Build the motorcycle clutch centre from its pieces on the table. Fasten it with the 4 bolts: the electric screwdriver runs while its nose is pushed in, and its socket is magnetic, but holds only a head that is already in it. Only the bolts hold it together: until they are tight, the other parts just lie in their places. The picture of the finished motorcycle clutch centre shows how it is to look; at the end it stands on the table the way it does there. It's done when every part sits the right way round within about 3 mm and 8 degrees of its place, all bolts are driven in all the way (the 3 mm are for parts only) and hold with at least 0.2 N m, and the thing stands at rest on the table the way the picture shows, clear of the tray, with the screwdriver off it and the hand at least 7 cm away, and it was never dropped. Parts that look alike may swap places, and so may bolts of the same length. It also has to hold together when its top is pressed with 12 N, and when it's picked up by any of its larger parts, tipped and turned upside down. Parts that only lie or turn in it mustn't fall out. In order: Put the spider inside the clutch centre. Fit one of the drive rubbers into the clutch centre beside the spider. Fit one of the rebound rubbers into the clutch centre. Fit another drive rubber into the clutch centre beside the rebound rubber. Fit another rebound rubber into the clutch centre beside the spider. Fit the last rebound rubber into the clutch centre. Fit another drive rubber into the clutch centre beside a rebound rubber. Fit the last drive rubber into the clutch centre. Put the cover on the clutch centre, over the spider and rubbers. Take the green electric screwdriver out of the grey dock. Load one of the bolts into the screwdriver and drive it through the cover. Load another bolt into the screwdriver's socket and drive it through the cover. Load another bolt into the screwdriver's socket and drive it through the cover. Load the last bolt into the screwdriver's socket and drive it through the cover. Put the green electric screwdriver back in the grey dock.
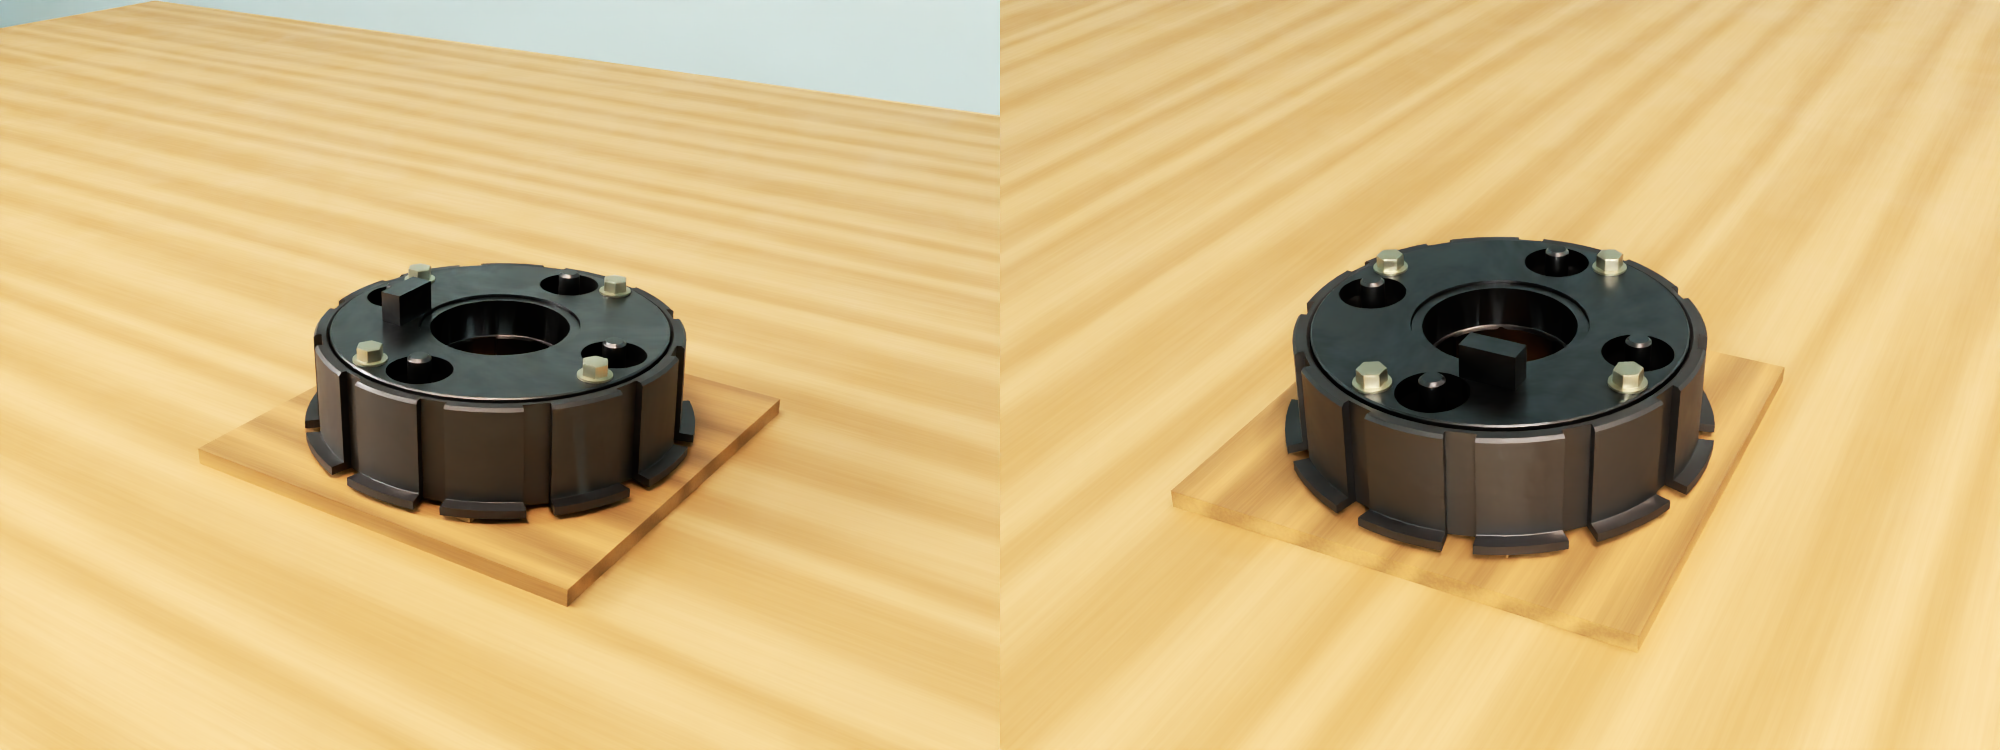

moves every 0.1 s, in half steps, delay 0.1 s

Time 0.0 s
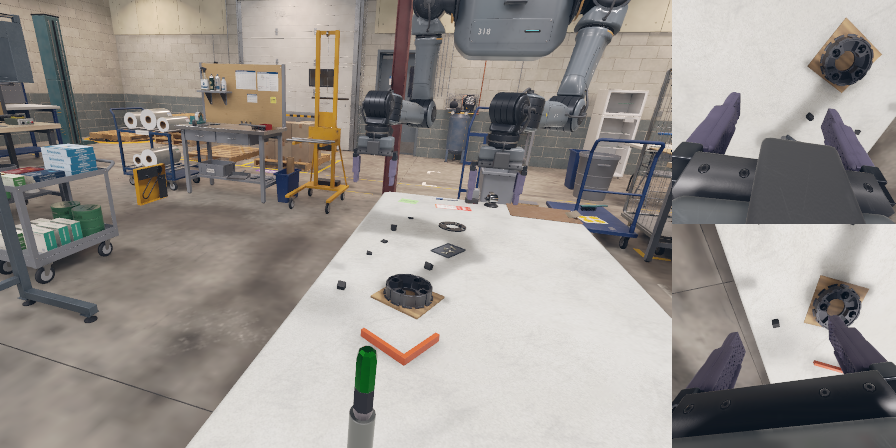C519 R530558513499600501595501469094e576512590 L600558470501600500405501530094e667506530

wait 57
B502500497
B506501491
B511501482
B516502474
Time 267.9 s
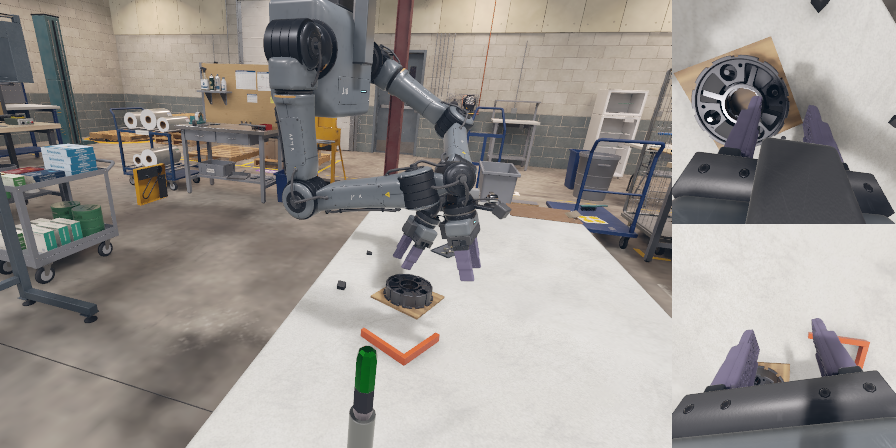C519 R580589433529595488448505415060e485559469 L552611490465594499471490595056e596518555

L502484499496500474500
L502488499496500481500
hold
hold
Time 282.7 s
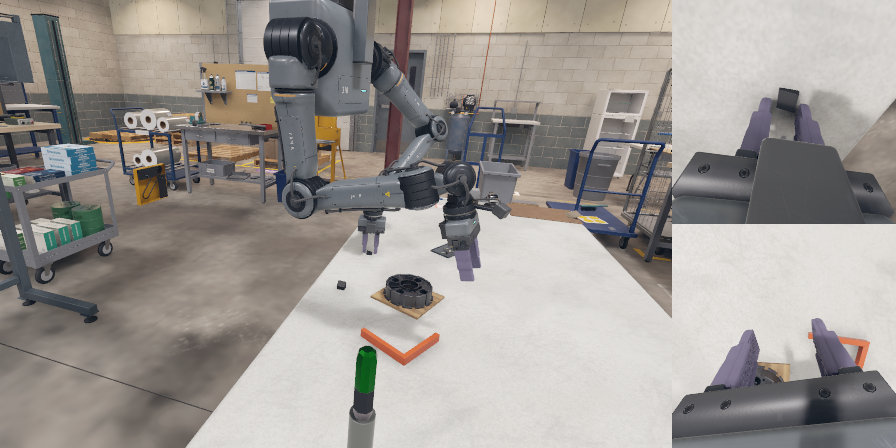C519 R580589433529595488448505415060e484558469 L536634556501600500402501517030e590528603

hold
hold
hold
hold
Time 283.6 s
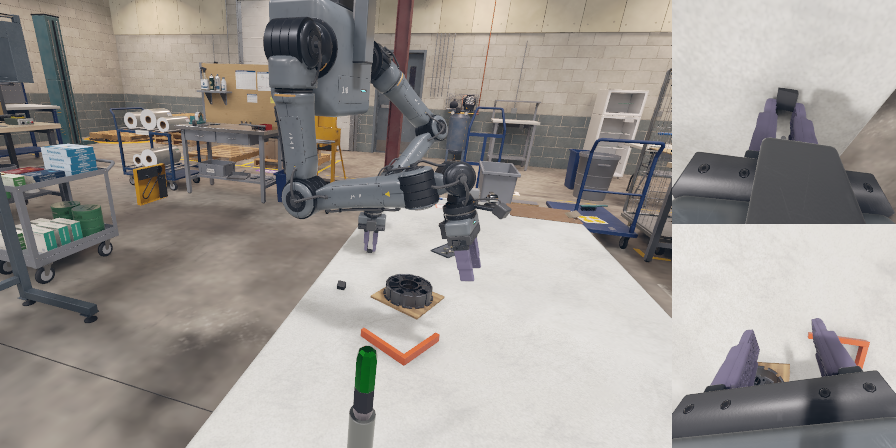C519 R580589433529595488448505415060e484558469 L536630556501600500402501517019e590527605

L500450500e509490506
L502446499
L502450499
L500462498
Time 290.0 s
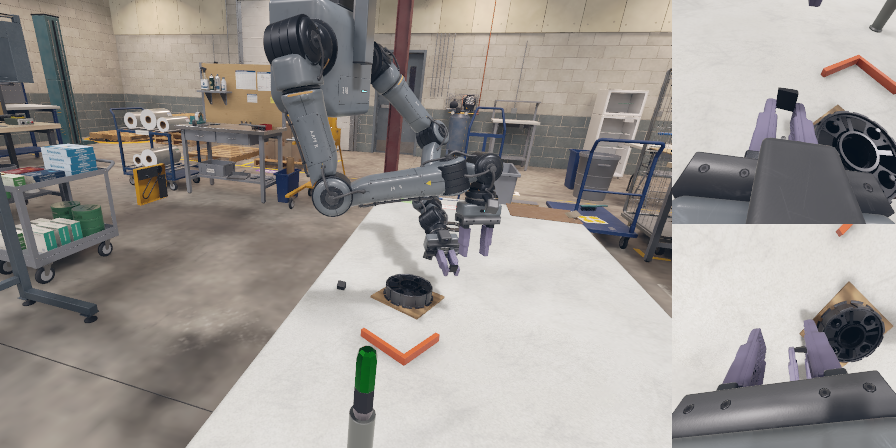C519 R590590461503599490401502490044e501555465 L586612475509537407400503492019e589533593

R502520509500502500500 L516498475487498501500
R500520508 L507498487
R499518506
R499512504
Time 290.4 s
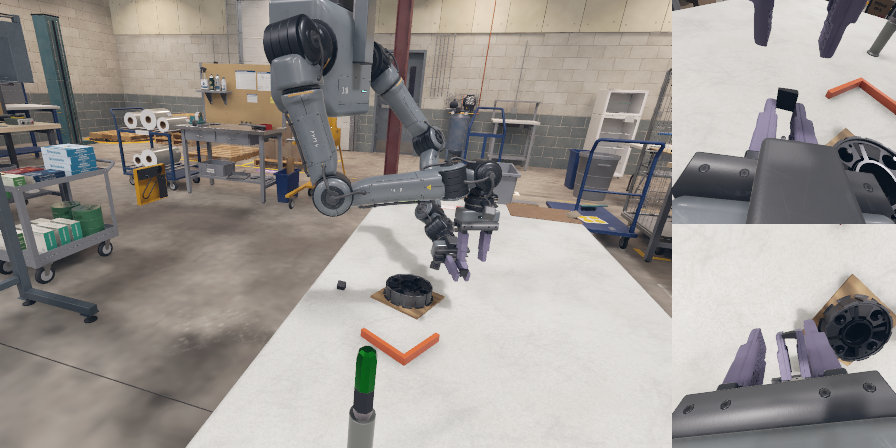C519 R591595463502600490400501492044e501555466 L590611468509527404400501491019e585537588

R501508502
hold
hold
hold
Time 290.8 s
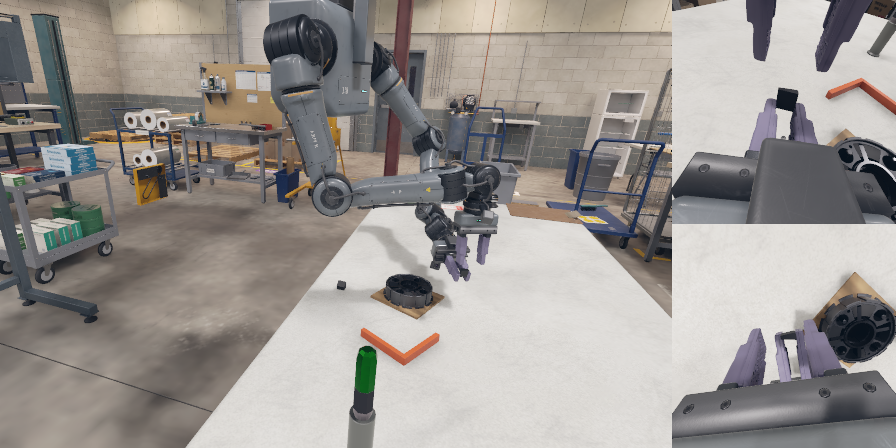C519 R591597464502600490400501492044e501555466 L590611468509528404400501491019e585537588

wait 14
R500502502
R500506502500498500485
R500512502500496500500
R497514503502494500500
R497516503502494500500
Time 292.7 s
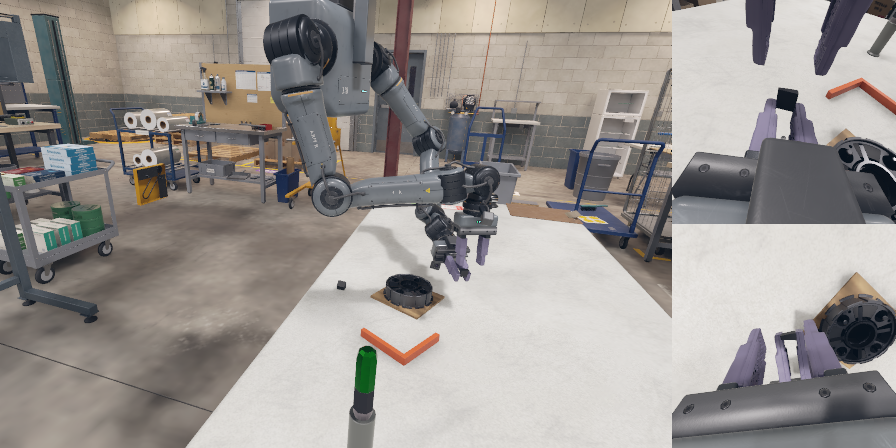C519 R591598464502600490400501490044e500555466 L590611468509528404400501491019e585537588

R499518506500494500500
R499518506500494500500
R497518505
R497516503
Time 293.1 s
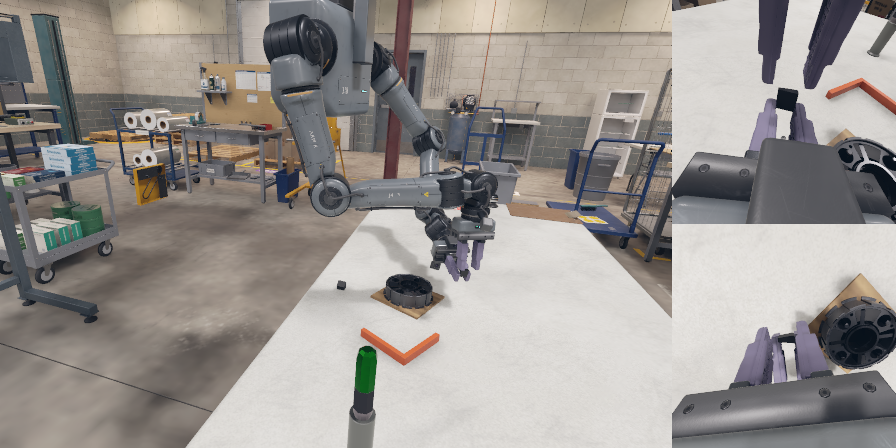C519 R590602465502600491401501486029e500555466 L590611468509528404400501491019e585537588

R500512502
R500508502
hold
R500502500
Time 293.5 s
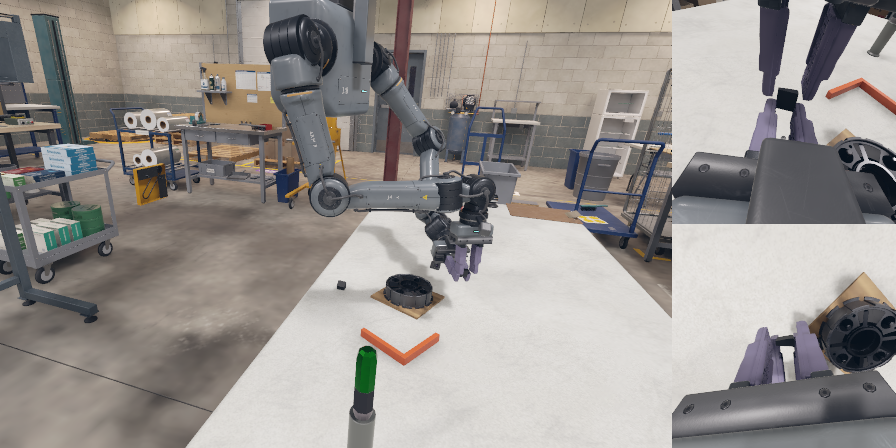C519 R590605466502600491401501486029e499556466 L590611468509528404400501491019e585537588

R500500500500500500482
hold
R500500500
hold
hold
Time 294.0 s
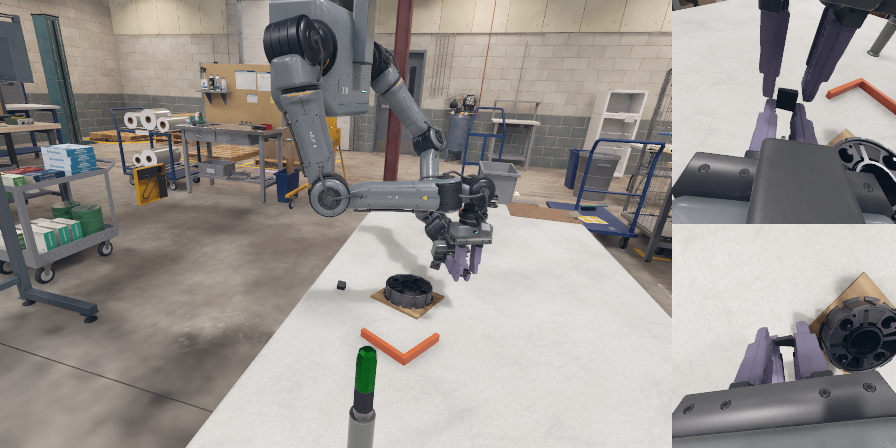C519 R590605466502600491401501486028e499556466 L590611468509528404400501491019e585537588

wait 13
L502500500500500500514
L502500500500500500512
hold
hold
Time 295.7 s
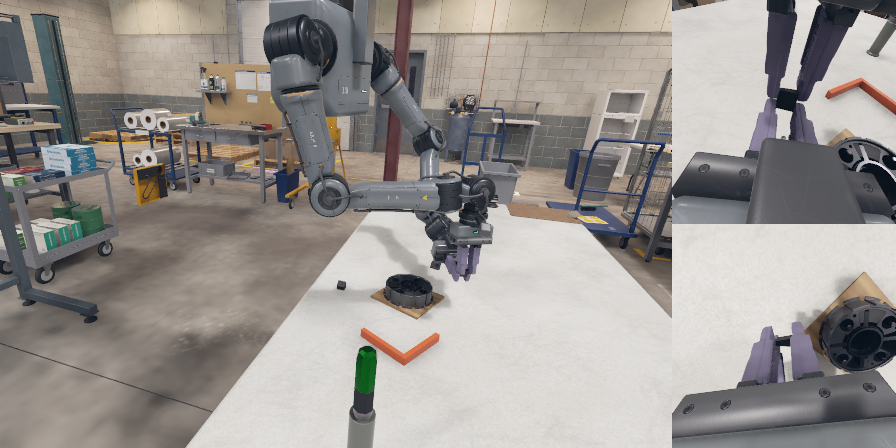C519 R590605466502600491401501486019e499556466 L590611468509528404400501491030e585537588

hold
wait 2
L499498504
L498498508
R500496500 L498496516
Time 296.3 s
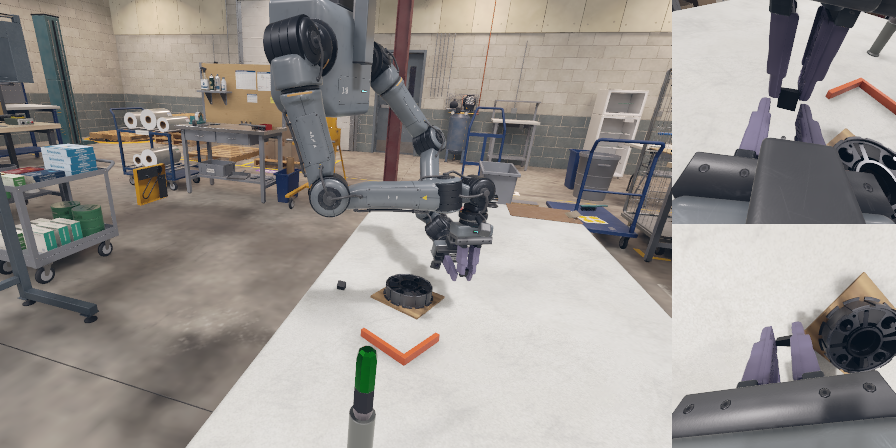C519 R590605466502600491401501486019e499556466 L590611469509528404400501491031e585537588

R500492498 L496494524e508490518
R500484498 L498492533
R497478495 L498490534
R484478496498498500500 L498492534
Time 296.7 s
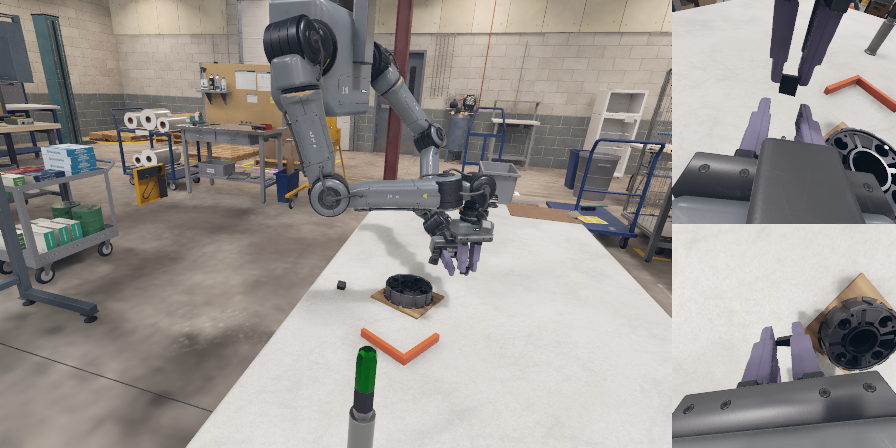C519 R590602465503600491401501486019e499556466 L590610474509528404400501491031e587535592

R471482499494496499500 L495494528
R453492505492496498500 L495496519
R438502510490494498500 L499496512
R423510512486492497500 L501498506
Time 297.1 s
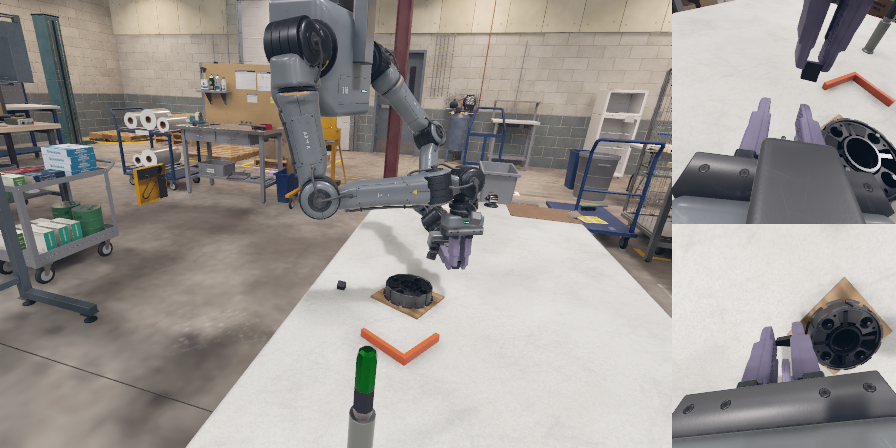C519 R580599466505599486402502482019e489557463 L589608480509528404400501491031e588533598

R412516514484492496500 L500500502
R408522517484492496500
R411522518486490497500e440484422
R422520518486492499500
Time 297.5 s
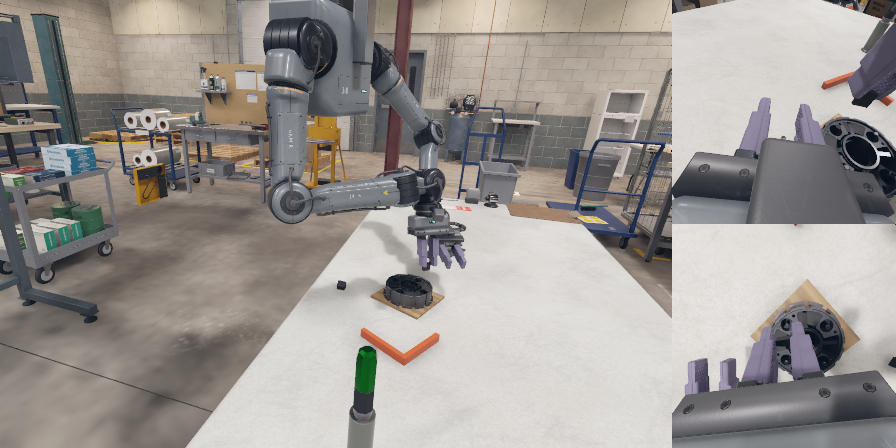C519 R560603470509596474403503475019e474556448 L589608481509528404400501491031e588533599

R432520517488494499500
R447520516490494498500
R458522513494496499500
R474524504496498501500
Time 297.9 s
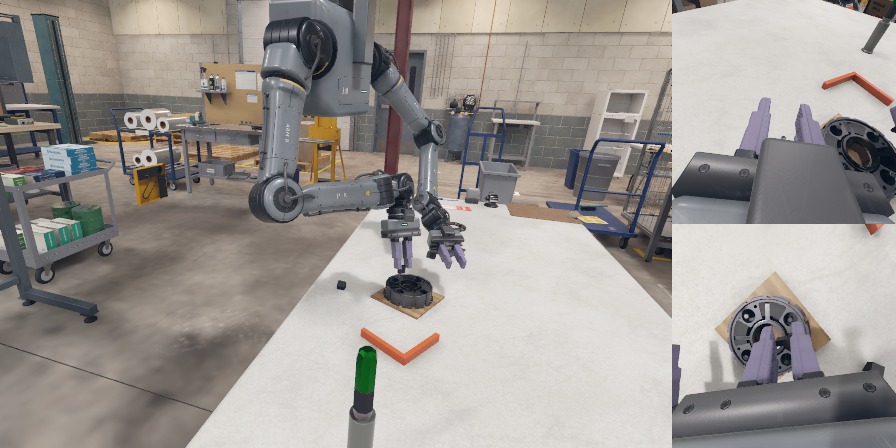C519 R549607473512594468404502471019e471552437 L589608481509528404400501491031e588533599

R487524501
R498522501
R500522502
R500518500
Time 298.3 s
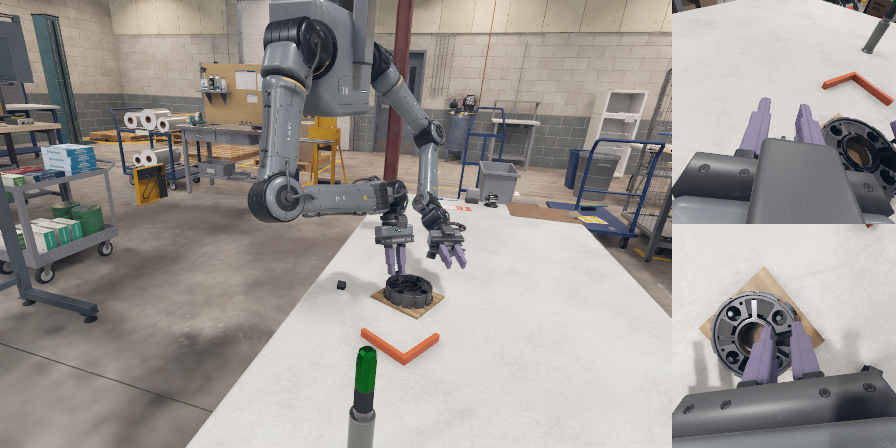C519 R546613474512594466404501470019e472551434 L589608481509528404400501491031e588533599

R500514500
R500510500
R500506500
R500502500
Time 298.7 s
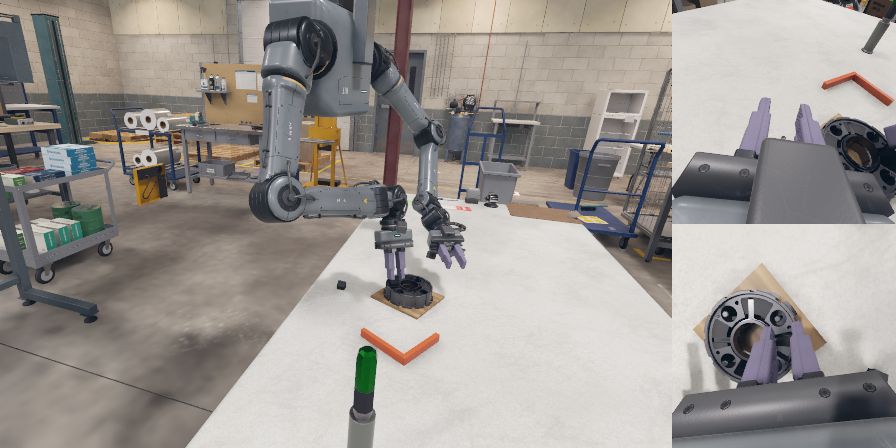C519 R546616474512594467404501471019e472551434 L589608481509528404400501491031e588533599

hold
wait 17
R500502500503500497500
R502504499507500496500
R503504497512500495500
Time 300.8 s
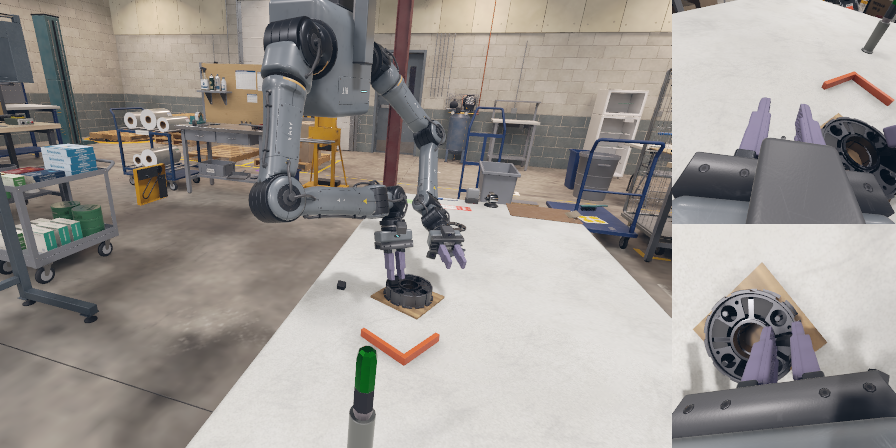C519 R546616474512594467404502471019e472550434 L589608481509528404400501491031e588533599

R500508498516498492500
R500508498516498492500
R500508498514500493500
R502506499509500496500
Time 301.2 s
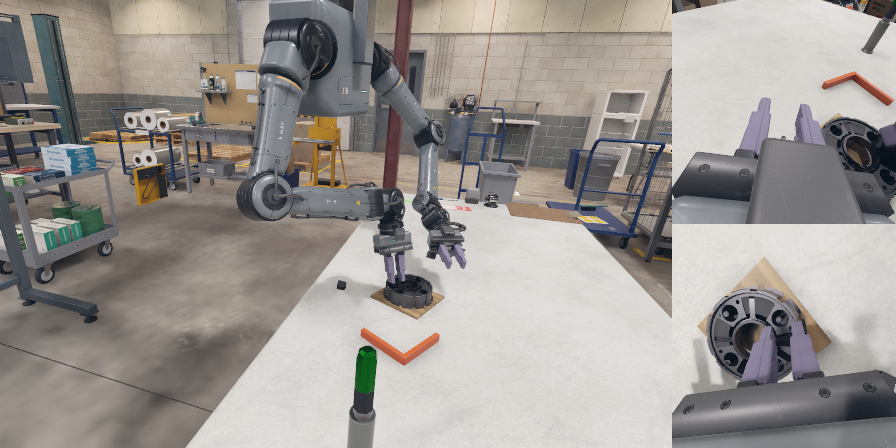C519 R547617473518596479405511471019e463550435 L589608480509528404400501491031e588533599

R500506498
R500506498
R499504498
R497502497498500500500
